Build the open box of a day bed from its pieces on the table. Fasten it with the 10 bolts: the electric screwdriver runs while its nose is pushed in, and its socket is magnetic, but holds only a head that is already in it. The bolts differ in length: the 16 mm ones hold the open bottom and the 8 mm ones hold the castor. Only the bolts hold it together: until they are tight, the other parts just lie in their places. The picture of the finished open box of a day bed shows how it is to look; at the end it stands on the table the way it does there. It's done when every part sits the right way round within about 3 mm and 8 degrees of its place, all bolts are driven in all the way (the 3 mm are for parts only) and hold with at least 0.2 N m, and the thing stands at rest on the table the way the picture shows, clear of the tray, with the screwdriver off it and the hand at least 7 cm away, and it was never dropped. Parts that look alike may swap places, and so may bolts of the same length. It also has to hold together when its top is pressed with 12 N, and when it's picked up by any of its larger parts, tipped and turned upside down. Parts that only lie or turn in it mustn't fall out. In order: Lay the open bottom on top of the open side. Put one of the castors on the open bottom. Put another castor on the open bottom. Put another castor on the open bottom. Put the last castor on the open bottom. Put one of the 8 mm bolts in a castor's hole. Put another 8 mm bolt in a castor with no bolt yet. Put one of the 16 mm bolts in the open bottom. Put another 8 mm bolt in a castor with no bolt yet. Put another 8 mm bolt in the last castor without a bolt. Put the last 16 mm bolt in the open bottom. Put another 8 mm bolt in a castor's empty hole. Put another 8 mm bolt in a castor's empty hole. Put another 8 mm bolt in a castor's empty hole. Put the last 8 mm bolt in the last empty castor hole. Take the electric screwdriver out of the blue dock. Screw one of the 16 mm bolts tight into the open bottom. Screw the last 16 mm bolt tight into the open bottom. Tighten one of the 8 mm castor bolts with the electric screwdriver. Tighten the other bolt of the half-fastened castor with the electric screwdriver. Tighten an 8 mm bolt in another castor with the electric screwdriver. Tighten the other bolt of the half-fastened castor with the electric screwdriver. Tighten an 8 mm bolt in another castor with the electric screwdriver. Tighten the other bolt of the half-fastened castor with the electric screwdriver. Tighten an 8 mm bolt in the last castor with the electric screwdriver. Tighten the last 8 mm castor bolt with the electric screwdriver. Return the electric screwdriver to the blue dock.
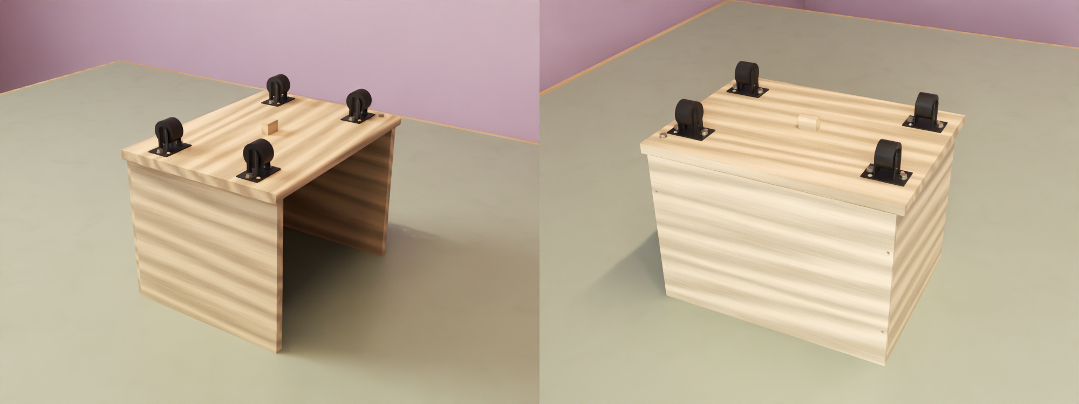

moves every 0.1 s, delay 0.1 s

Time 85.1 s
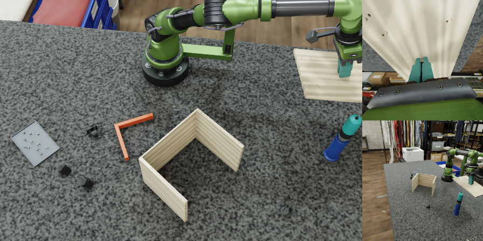C558 R608710420521597492497508600007e522670438

R455484466500492506500
R454487468501492506500
R454490470501492505500
R453494471502491505500
R451498473503490505500e472496492
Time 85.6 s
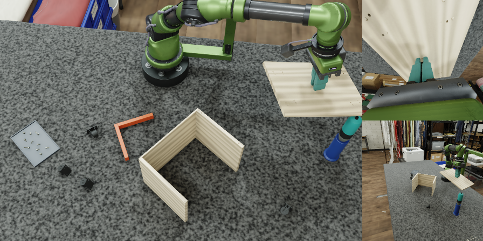C558 R583703403513599496481507598007e508664435

R450502474503490504500
R448507476504490503500
R448511477505490502500
R448514478505490501500
R450516480505490500500
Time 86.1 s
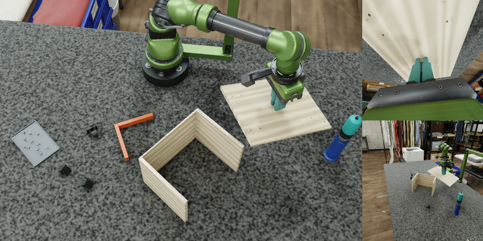C558 R556706390508599506462498593007e492662432

R450516482505490498500e466504494
R450516484505489496500
R450516485505489495500
R451515486505489494500
R450516486504489492500
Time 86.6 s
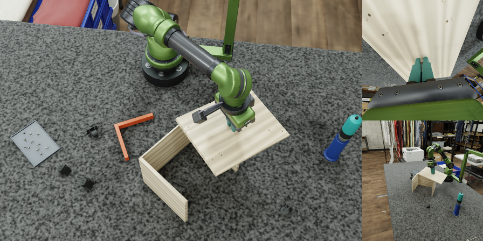C558 R529715381513598517444493583007e473663430

R450518485503490491500
R457518486501491492500
R466518489501493493500
R478517493501495495500e481513496
R487516496500497497500
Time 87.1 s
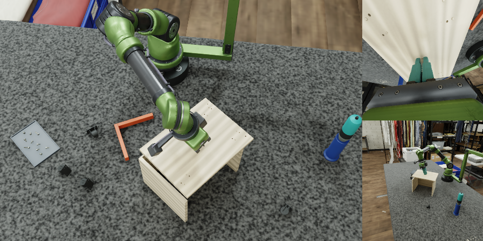C558 R507725374524594524431499572007e458669429

R494512498
R498508499
hold
hold
hold
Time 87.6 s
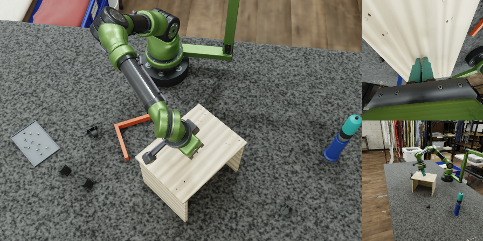C558 R504730373524594524429500571007e454672428

hold
hold
hold
R500500500
hold
hold
R500499500
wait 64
R500501500500500499500
R501503501501500499500
R501504501501500499500
hold
R500501500
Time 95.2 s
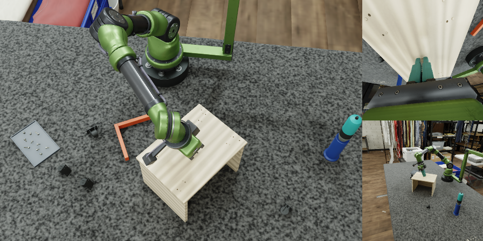C558 R505731373525593525429500571007e453673427

R500502500
R500502500
R500502500
R500502500
R500503500
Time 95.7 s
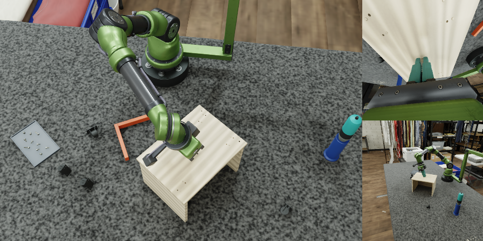C558 R505733373525593525429501571007e453673427

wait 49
R500502499
R500501499
R500501499500500500521
hold
hold
hold
hold
hold
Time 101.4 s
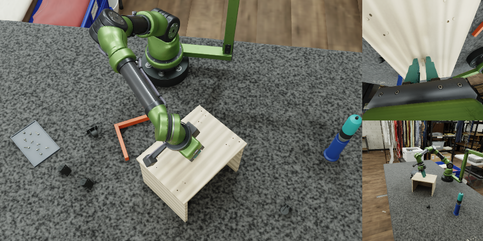C558 R505733373526593525429501571026e453673427

hold
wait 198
R500499500
R500497501
R502492499500501500500
R505487496502504500500
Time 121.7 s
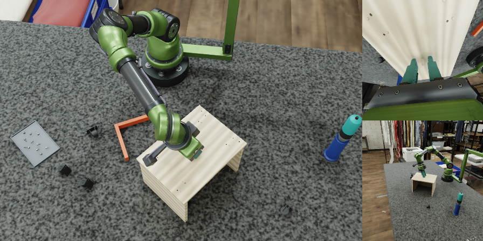C558 R505732373525593525429500571028e453673427

R511484492504509501500
R519485488505515502500
R527490485507520503531
R533497482508525504500
R536504481508528506500
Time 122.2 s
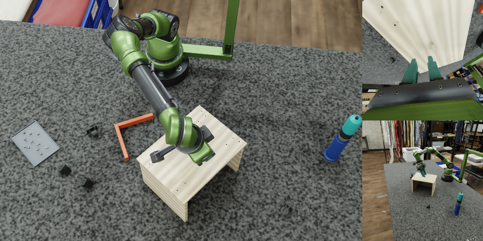C558 R515725367529592527450491586028e462674422

R537508481507529507500
R538512481505529507500
R537516480503528508500
R537521481501528508500e529516489
R537526482498527508500
